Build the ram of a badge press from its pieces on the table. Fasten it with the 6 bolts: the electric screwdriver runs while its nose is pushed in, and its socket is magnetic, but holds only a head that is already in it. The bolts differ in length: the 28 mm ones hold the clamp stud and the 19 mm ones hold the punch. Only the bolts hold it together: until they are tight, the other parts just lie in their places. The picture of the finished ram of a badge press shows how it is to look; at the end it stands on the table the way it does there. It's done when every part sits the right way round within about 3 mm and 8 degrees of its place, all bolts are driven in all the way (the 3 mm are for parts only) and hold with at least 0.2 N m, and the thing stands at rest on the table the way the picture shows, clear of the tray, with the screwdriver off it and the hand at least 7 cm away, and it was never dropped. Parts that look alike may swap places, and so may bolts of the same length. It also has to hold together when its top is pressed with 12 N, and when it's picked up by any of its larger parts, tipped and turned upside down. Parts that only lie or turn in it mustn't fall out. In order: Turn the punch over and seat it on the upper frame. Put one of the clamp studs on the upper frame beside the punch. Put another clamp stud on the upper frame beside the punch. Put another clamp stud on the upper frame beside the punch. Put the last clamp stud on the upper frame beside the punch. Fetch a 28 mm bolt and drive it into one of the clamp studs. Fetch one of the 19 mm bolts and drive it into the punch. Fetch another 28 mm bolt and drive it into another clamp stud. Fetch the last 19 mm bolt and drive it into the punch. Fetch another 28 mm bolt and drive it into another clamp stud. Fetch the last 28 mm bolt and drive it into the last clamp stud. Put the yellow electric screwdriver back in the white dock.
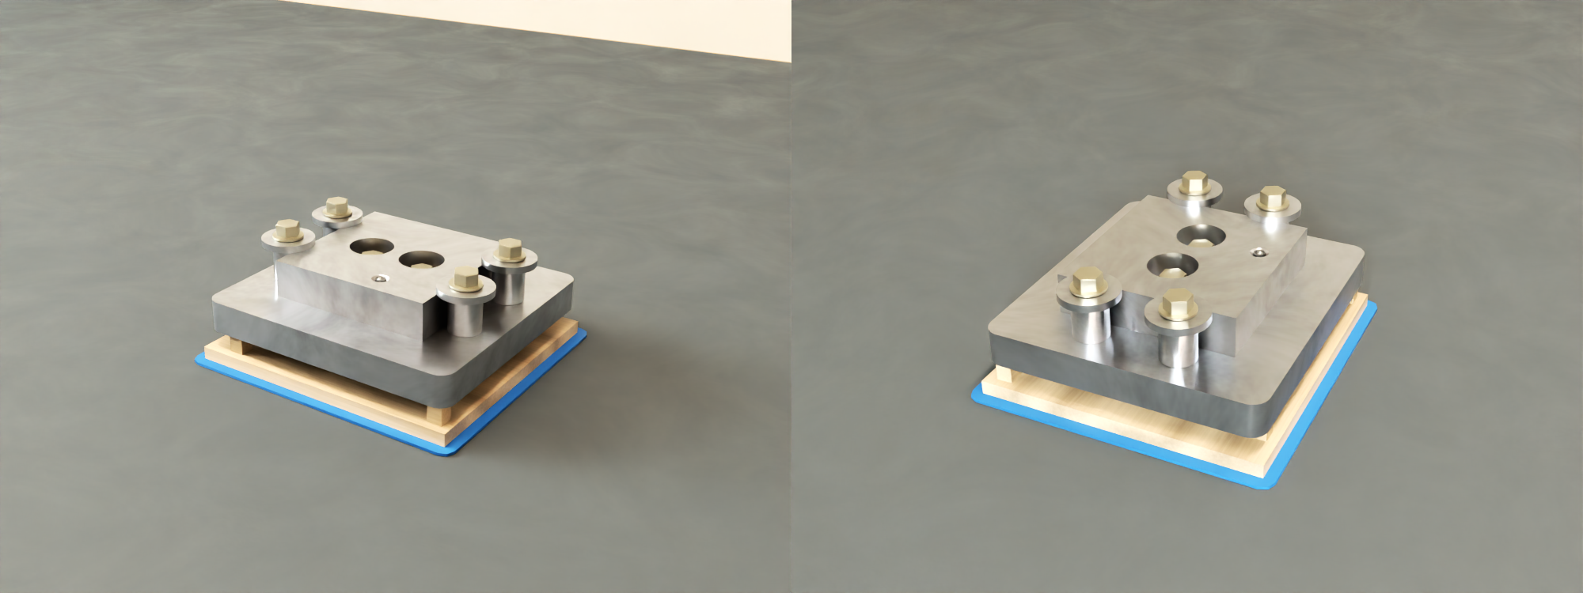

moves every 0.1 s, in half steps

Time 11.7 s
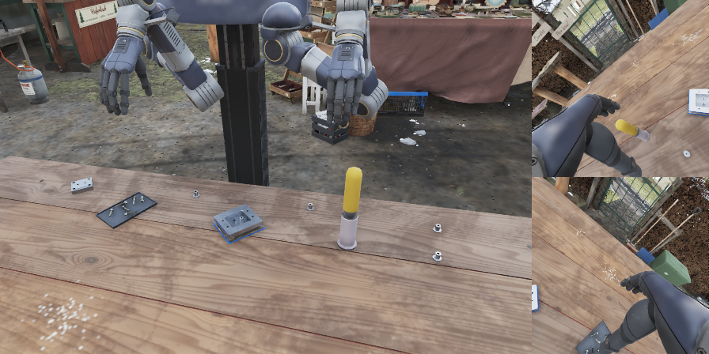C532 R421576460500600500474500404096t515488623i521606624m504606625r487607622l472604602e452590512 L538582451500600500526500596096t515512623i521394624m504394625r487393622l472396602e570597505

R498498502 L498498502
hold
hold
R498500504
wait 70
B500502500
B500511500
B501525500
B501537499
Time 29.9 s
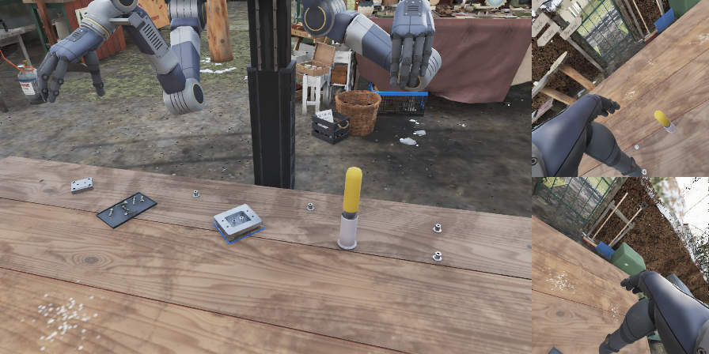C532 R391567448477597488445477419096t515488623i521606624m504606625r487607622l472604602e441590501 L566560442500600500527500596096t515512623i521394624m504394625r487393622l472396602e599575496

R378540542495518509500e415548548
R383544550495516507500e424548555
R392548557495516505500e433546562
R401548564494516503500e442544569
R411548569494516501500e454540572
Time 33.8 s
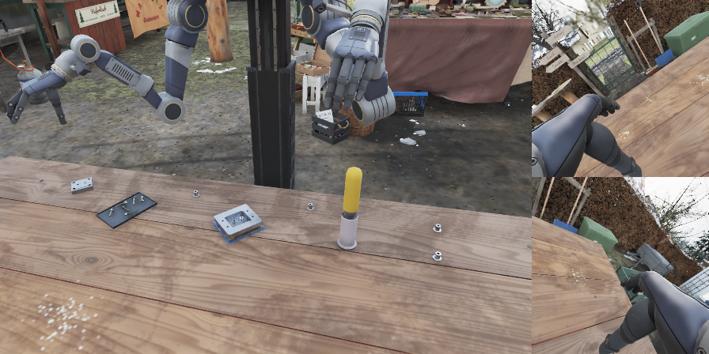C532 R340598489474595483421469446096t515488623i521606624m504606625r487607622l472604602e416614544 L530566419480596479533527591096t515512623i521394624m504394625r487393622l472396602e565594481

L405538481493502507500e407544511
L406542489493502505500e410542523
L409546498494502503500e417542532
L416550506496502500500e424538539
L423552511498502498500e435534544
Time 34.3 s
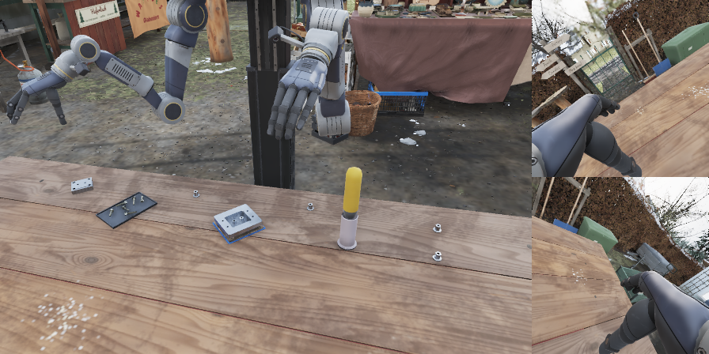C532 R340598489474595483421469446096t515488623i521606624m504606625r487607622l472604602e416614544 L504578416476594475534532589096t515512623i521394624m504394625r487393622l472396602e541605488

L431552516497502494500e445530547
L440550521497502492500e455528547
L448548524497502492500e463524547
L458542523497502490500e473520543
L466536522497502490500e480516539
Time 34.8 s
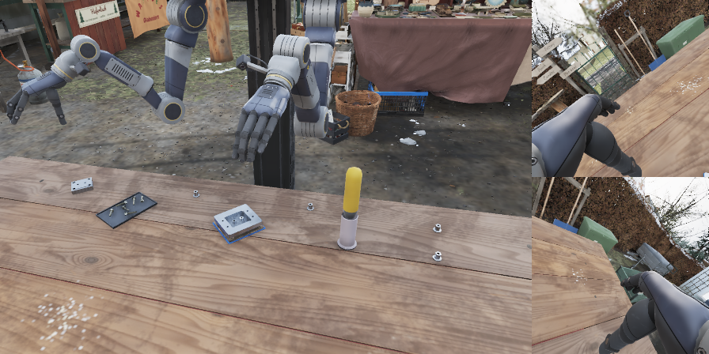C532 R340598489474595483421469446096t515488623i521606624m504606625r487607622l472604602e416614544 L490591421481595474537532587096t515512623i521394624m504394625r487393622l472396602e530612500

L474530519497502492500
L482522516497502494500e491510525
L489516513498502496500
L495508507
hold
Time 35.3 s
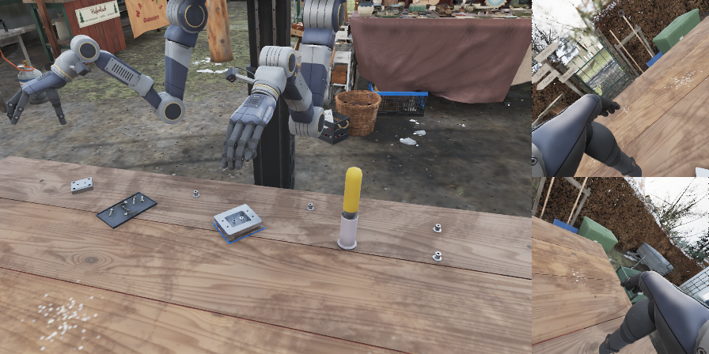C532 R340598489474595483421469446096t515488623i521606624m504606625r487607622l472604602e416614544 L484598424487595471541532586096t515512623i521394624m504394625r487393622l472396602e528614506

hold
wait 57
Ri501500500r500489501l500498501
Ri502500500m501500500r500458494l502476507
Rm502500500r502436467l506446496
Ri502500500m502500500r503449447l507439468
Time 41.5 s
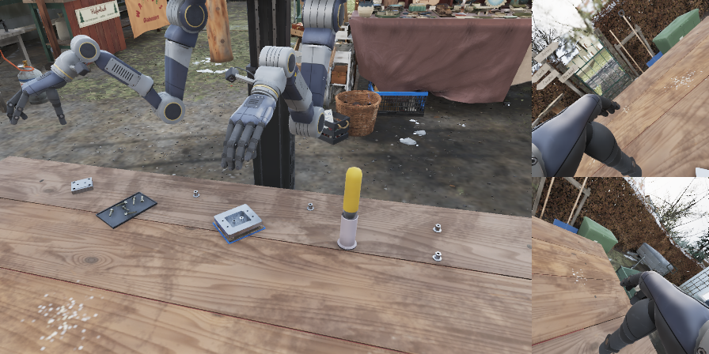C532 R340598489474595483421469446096t515488623i522605624m504606625r487578620l473590608e416614544 L484598424487595471541532586096t515512623i521394624m504394625r487393622l472396602e528614506

Rr502476456l504462454
Rl502488463
Rl500500483
Rr500501495l501500494
Rr500501496l501500498
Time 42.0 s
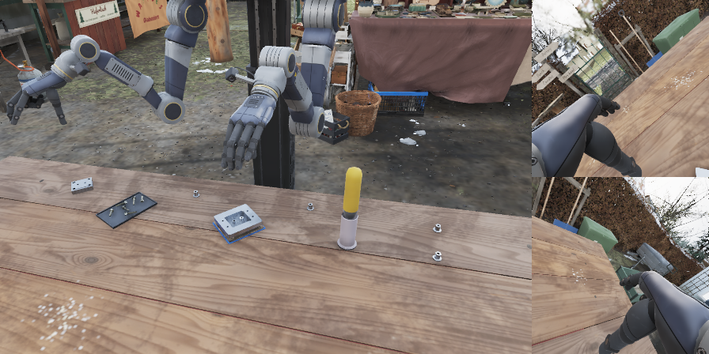C532 R340598489474595483421469446096t515488623i524605624m506606625r490539569l478539560e416614544 L484598424487595471541532586096t515512623i521394624m504394625r487393622l472396602e528614506

hold
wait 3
Lr500502501
Li501500500m501500500r500525500l501510505
Li502500500m502500500r501555484l504540505
Li502500500r502560458l507562484
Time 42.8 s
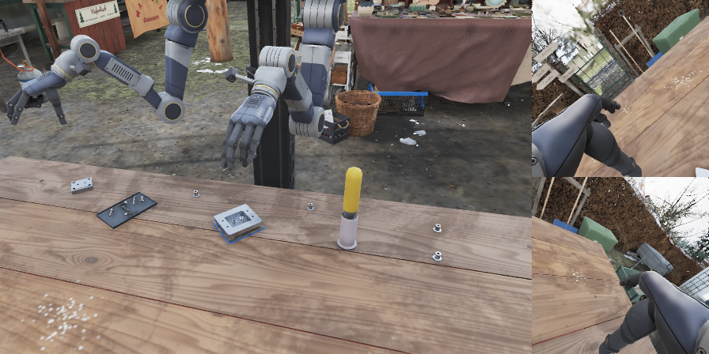C532 R340598489474595483421469446096t515488623i524605624m506606625r490540567l479539560e416614544 L484598424487595471541532586096t515512623i522395624m505394625r488435615l474423610e528614506

Lr502539446l506552457
Ll503525456
Ll500503473
Lr500499496l500500493
Ll501500498
Ll501500498
hold
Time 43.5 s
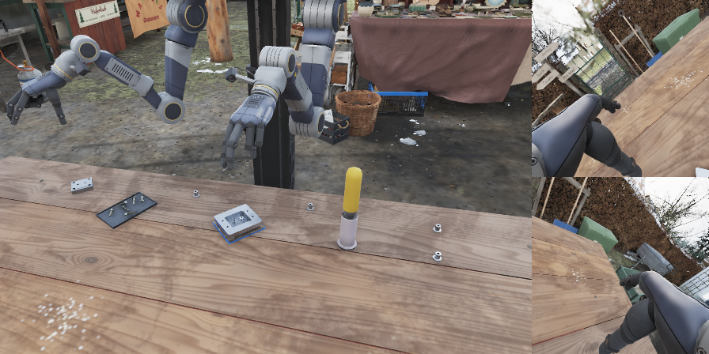C532 R340598489474595483421469446096t515488623i524605624m506606625r490540567l479539560e416614544 L484598424487595471541532586096t515512623i523394624m506394625r490460566l479462562e528614506

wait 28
Rt500503501i500498501m500497500 L502500504t500498501i501502501m500502500
R503504506t500504501i500496501m500498500r500500499 L507504507502498502500t500495501i500504501r500500499l500499499
R505512509502502498500t500511503i499492502m500495501r500500497l500501498 L514510513505494507500t500490503i500508503m500505501r500500497l500500498
R506524515503504494500t500522504i499486503m500488501l500500497 L525520523508490515500t500478504i499514502m500512501l501500497
R508538519505506489500t500527503i499484501m500485500r500500497 L534532534510484521500t500475503i500515501m500515500r500500497l501500497
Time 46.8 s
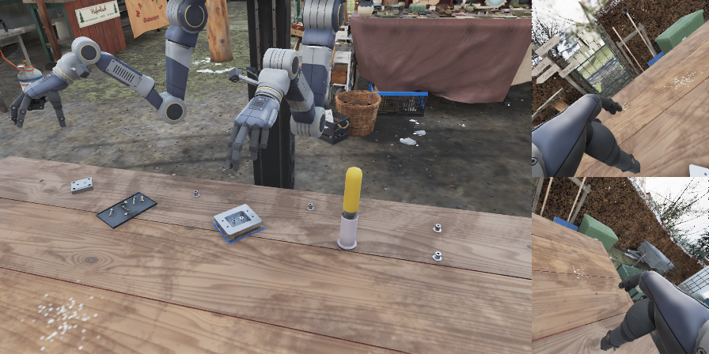C532 R341601491476596484420472447085t515499626i523597627m506600626r490540564l479539558e417615545 L486600427482595474535531588085t515502626i523403627m506400626r490459564l479461558e530616510

R507552525507508489500t501529501i499484501m500485500r500500497l501500497 L541544544513480525500t501472501i499515500m500515499r500500497
R503560530507508489500t501525498i500486499m500487499r500500497 L546556549515478528500t501474497i500514499m500513498r500500497l501500497
R504566532507508487500t501515496i500493499m500491499r500500497l501501498 L546564549516478530500t501485496i500507500m500509499r500500497l501500498
R503566530507508487500t499473497i501514498m500510499r500501504l500499503 L546568547515478528500t499526498i501486499m500490501r500499504l500500503
R503566528507508489500r500501504l500499503 L544568545515478528500i501483499m500487501r500499504l500499504
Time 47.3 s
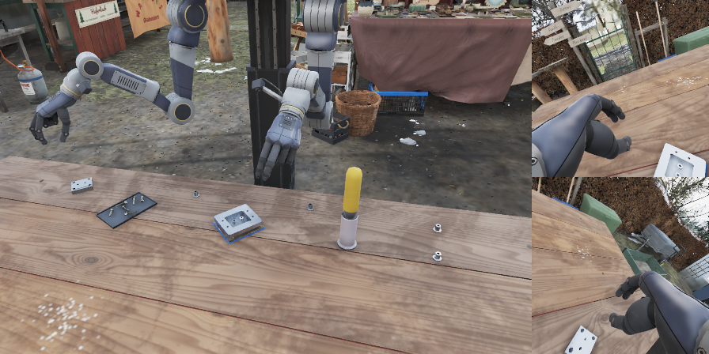C532 R342618498487599492414484452041t516527625i523581627m506584625r490540562l479539555e423617550 L497616440463591481509524597042t516474625i523418627m506416625r490460561l479461556e541620535

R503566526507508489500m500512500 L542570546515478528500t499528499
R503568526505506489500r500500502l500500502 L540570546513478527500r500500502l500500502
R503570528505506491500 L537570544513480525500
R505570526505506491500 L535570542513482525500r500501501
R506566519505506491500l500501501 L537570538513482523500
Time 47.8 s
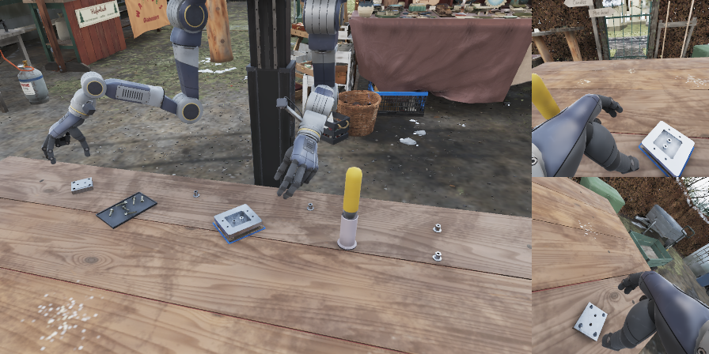C532 R343636505495600497410494456082t515499624i524595625m506595625r490540566l479538559e429619554 L505633450446582483488512599082t515502624i524405625m506405625r490459566l479461560e549614560

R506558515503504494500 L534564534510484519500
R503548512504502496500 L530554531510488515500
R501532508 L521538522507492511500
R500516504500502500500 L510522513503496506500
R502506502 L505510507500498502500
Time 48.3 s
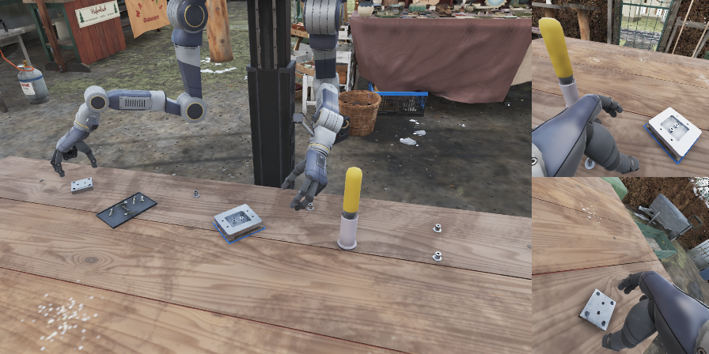C532 R344649508500600500409500459082t515498624i524595625m506595625r490540566l478539560e432619556 L512647458436575483475501597082t515502624i524405625m506405625r490460566l479461560e551610570

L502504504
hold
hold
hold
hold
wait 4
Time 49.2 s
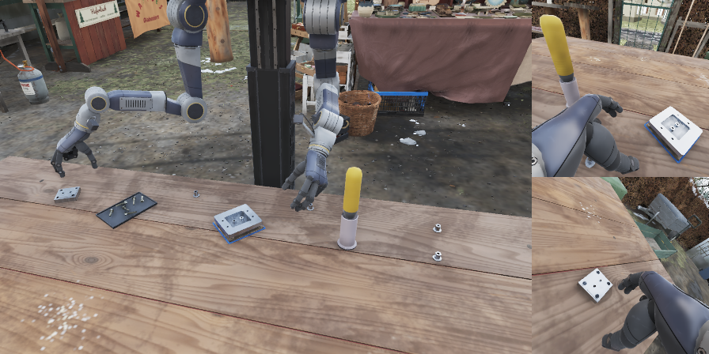C532 R344649508500600500409500459082t515498624i524595625m506595625r490540566l478539560e432620556 L513648458436575483475500597082t515502624i524405625m506405625r490460566l479461560e551610570

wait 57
R500498498
R495494491500506500500
R490488479500512500500
R481486462500520500500
R478488452500526500500
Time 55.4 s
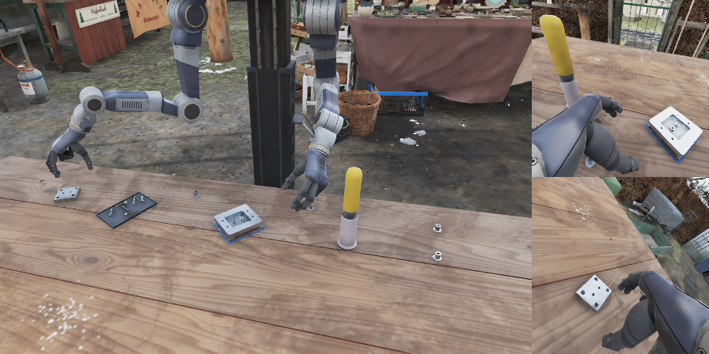C532 R341647503500600500405500468082t515498624i523595625m506595625r490540566l478539560e428619553 L513648458436575483475500597082t515502624i524405625m506405625r490460566l479461560e551610570

R479496454500524502500
R484504466500518502500
R492508483500510500500e485496492
R498508496500504500500
hold
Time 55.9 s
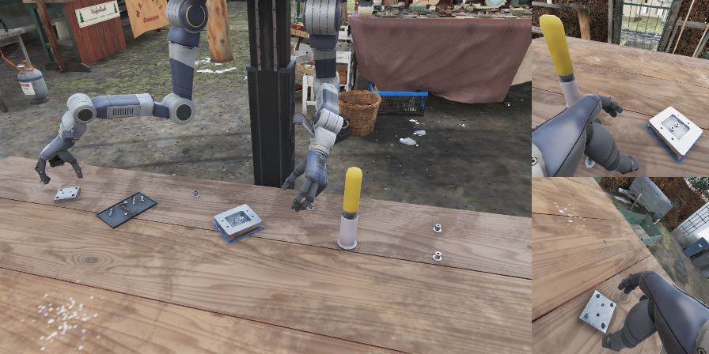C532 R337649495500600500402500481082t515498624i523595625m506595625r490540566l479539560e423617548 L512648458436575483475500597082t515502624i524405625m506405625r490460566l479461560e551610570

R502500502
hold
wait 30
R502500500
R502506498
R503514494
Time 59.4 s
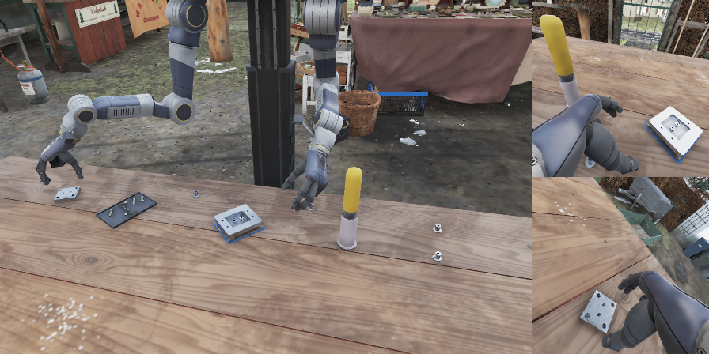C532 R337650495500600500402500481082t515498624i523595625m506595625r490540566l479539560e423617548 L513648458436575483475500597082t515502624i524405625m506405625r490460566l479461560e551610570

R505522489
R504530485498502500500
R505530487
R505528491
R504526498
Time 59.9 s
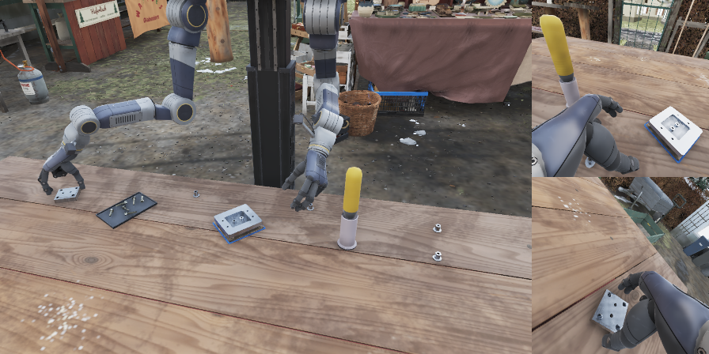C532 R338657491500600500402500482082t515498624i523595625m506595625r490540566l479539560e424617548 L513648458436575483475500597082t515502624i524405625m506405625r490460566l479461560e551610570

R502520502
R502514504
R502508502
hold
hold
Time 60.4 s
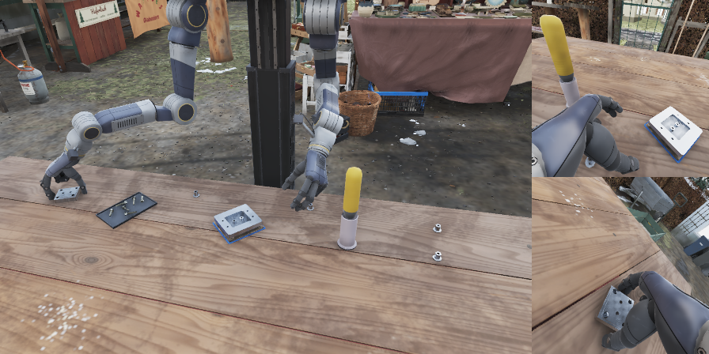C532 R339661491500600499402500482082t515498624i523595625m506595625r490540566l479539560e424617548 L513648458436575483475500597082t515502624i524405625m506405625r490460566l479461560e551610570

Rt500504500i500497500m500497500
Rt500506500i500495500m500495500
Rt500506500i500495500m500495500
Rt500506500i500495500m500495500
Rt500506500i500495500m500495500
Rt500506500i500495500m500495500
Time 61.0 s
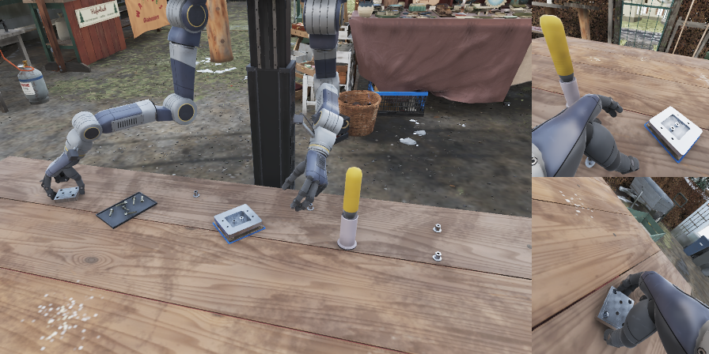C532 R339661491500600499402500482068t515506624i523589625m506589625r490540566l479539560e424617548 L513648458436575483475500597082t515502624i524405625m506405625r490460566l479461560e551610570

Rt500505500i500495500m500495500
Rt500505500i500499500m500495500
Rt500500501m500501500
Rt501511500i500494500m500495500r500500499l500500499
Rt502524496i499487499m500489498r500500497l501500497
Rt503537491i499481498m500481496
Ri499481498r500500497
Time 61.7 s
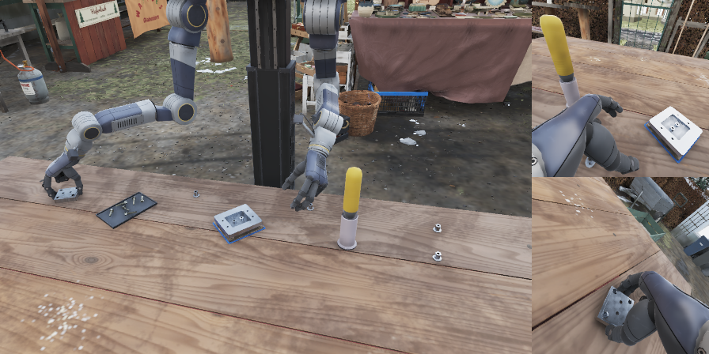C532 R339661491500600499402500482058t515512624i524585625m506585625r490540564l479539558e424617548 L513648458436575483475500597082t515502624i524405625m506405625r490460566l479461560e551610570

Rt503536491i499479498m500480496r500500497l501500497
hold
Rr500500497
Rr500500497l500500498
Rl500500498
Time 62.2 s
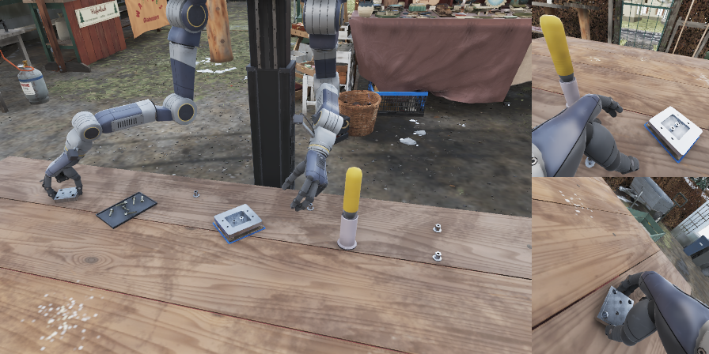C532 R339661491500600499402500482057t515513625i524584625m507584625r490540560l479539555e424617548 L512648458436575483475500597082t515502624i524405625m506405625r490460566l479461560e551610570

Rr500501497l500500498
Rl500501498
hold
Rr499501499
Rl500501499
Rr499501499
Rr500502499
Rl500501500
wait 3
R502494502 L500498502502500502500
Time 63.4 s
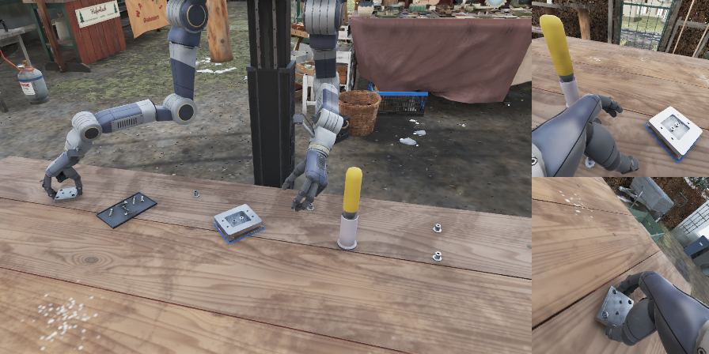C532 R339661491500600499402500482057t515513625i524584625m507584625r490543556l478542551e424617548 L512648458436575483475500597082t515502624i524405625m506405625r490460566l479461560e551610570

R502490502 L496496500504500504500
R502478504i498480497 L490490499509498507500
R502462504t503537490 L482484500515498510500
R512450501496496498500 L476480499522500514500t500501500i500499500m500499500
R528448495489490493500 L471478497526500515500
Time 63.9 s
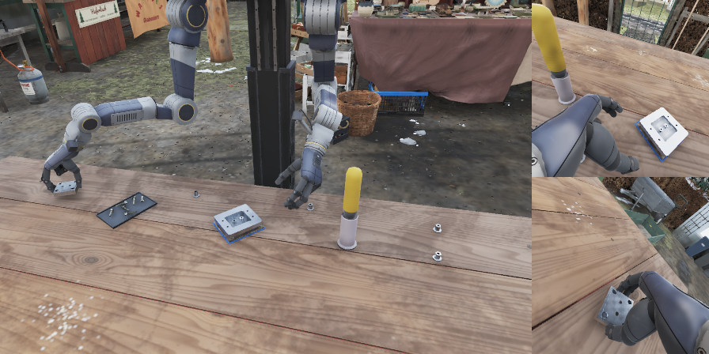C532 R340655492501600498402500481057t515512625i524584625m507584625r490543556l478542551e424617548 L508645458430571491474487596082t515502624i524404625m506405625r490460566l479461560e549612566

R545452493482486488500 L469478496528498517500
R563454489476480485500 L469478496528498517500
R577458487470476481500 L470480497528498517500
R585460484467474480500 L470482497526500517500
R586464482465474478500 L470486497526500517500
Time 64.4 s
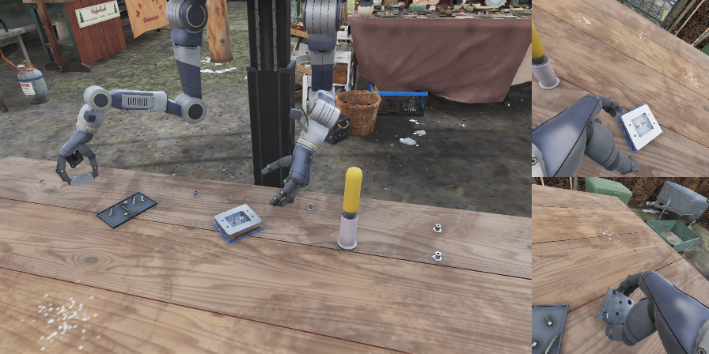C532 R360643486520595475409508459057t515512625i524584625m507584625r490543556l478542551e431619554 L498638457419558508478457587084t515503624i524404625m506404625r490460566l479461560e545617553

R588470480465472476500 L468486498528498519500
R588474482465472476500 L468486500528498519500
R586476482465472478500 L468486500526500517500
R584480480465472478500 L468486500526500517500
R584482478463472476500 L468490500528498517500
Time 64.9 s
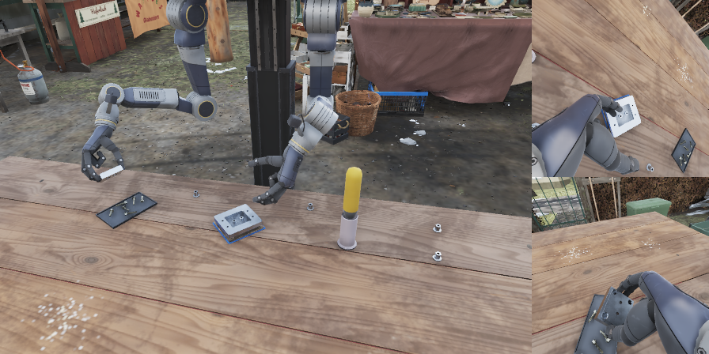C532 R384636480547576456425508434057t515512625i524584625m507584625r490543556l478542551e440620561 L488634457410539520486432572084t515503624i524404625m506404625r490460566l479461560e542620542

R586484478463472474500 L470492499528498517500
R588484476463472476500 L470492499526498517500
R592486475463470476500t505537490 L470494499526498517500
R596488479463470474500 L468496502528498517500
R600490478463472474500m499481496 L468496502528498517500
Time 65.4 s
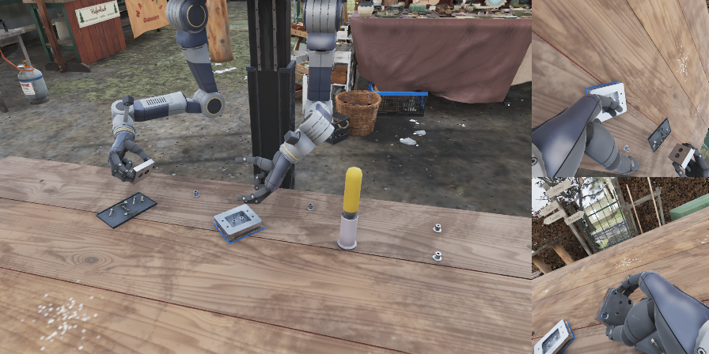C532 R407632474572549451444498417057t514512624i524584625m507584625r490543556l478542551e446620567 L480632457405521525496416554084t515503624i524404625m506404625r490460566l479461560e540620534

R600494476463472476500 L466498502526498517500
R598498475463470476500 L464500502524498517500
R596500475463470476500 L462498502520498514500
R594502475463472476500 L464498506515500510500
R592502475465474478500 L469498508509500505500
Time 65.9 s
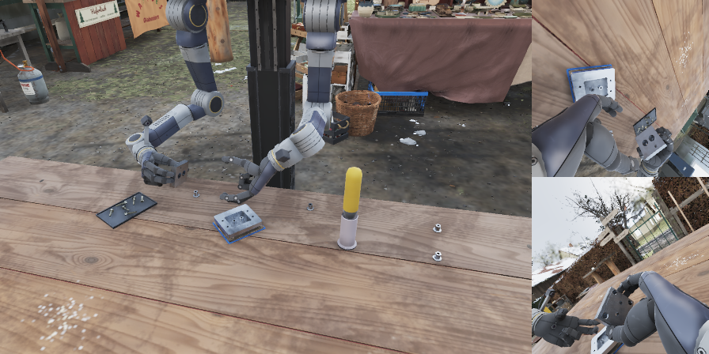C532 R435631467591516462466478409057t515512624i524583625m506584625r490543556l478542551e445620568 L470631458404502526508407535084t515503624i524404625m506404625r490460566l479461560e539620529

R582500478472478481500 L475498509504500502500
R571500484480486486500 L483500508
R551498490489492491500 L493500505
R530496495496496496500
R514494498
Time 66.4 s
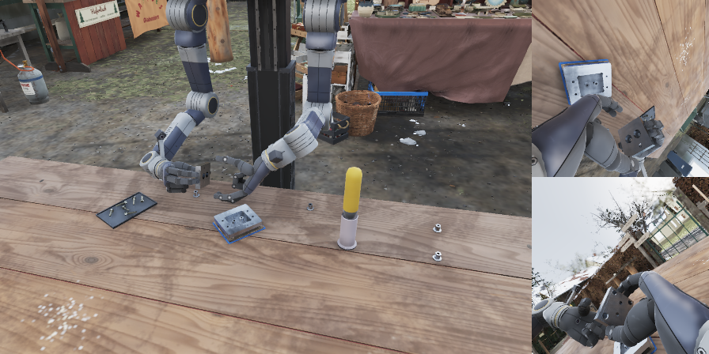C532 R452631463596500473475466409057t514512624i523583625m506584625r490543556l478542551e441620565 L465631459404501527508406533084t515503624i524404625m506404625r490460566l479461560e538620529

hold
hold
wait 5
Rt506538491
hold
Rt506538490
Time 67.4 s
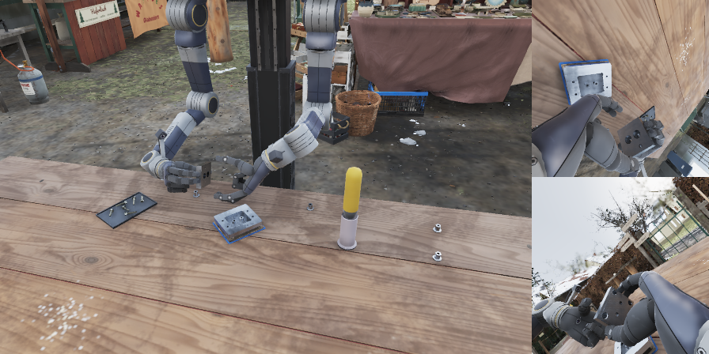C532 R452631463596500473475466409057t515512625i523583625m506583625r490543556l478542551e441620565 L465631459404501526508406533084t515503624i524404625m506404625r490460566l479461560e538620529

Rt505538490m499483496
Rt504538490
hold
Rm500483496
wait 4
Rt503538490
hold
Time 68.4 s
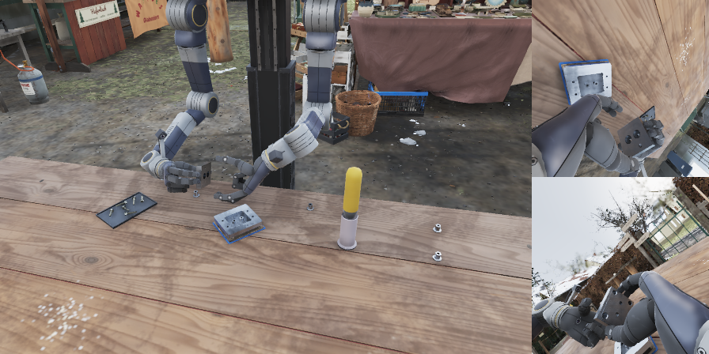C532 R452631463596500473475466409057t515512624i523583625m505583625r490543556l478542551e441620565 L465631459404501526508406533084t515503624i524404625m506404625r490460566l479461560e538620529

hold
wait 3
L498498502
L495498505500498502500
L489498507
Rt505538490 L485498512500498500500
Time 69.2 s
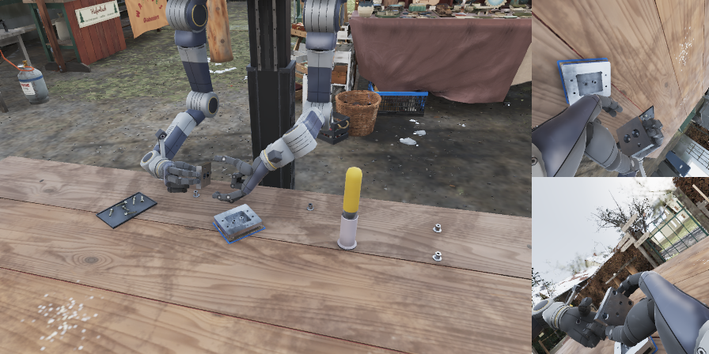C532 R452631463596500473475466409057t514512624i523583625m505583625r490543556l478542551e441620565 L464631459403500526509406533084t515503624i524404625m506404625r490460566l479461560e539620530

L481496512500496500500
L476498515
L475498513500498502500
L479498508
L484498504
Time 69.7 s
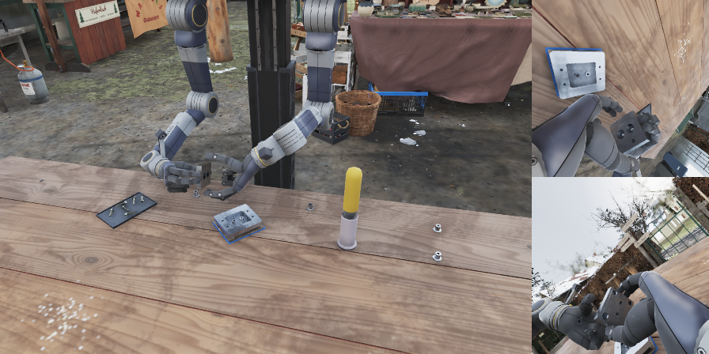C532 R452631463596500473475466409057t515512624i523583625m505583625r490543556l478542551e441620565 L458631462403499524509406533084t515503624i524404625m506404625r490460566l479461560e539620531

L488500503
L495500505
L498498504
hold
hold
Lt500494500i500505500m500505500
